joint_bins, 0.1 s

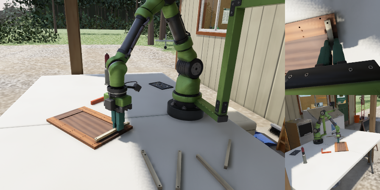R joints -15 24 7 121 -16 41 -22, 326 128 32, -1 0 -100, -61 79 0, 10. Camera 393 787 382, -22 -92 -33, -97 22 2

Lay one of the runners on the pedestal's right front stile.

124 127 124 127 131 130 143 0
